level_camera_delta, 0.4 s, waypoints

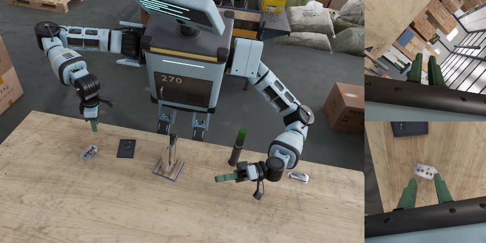R -305 821 843, 1 100 0, 15 0 -99, 33. L 194 796 580, -98 10 -19, 1 -86 -51, 13. Base. Camera 1007, 5 67 74, 100 -8 0

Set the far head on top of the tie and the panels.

R472577507500539501517 L500500500500500500500 B500500500
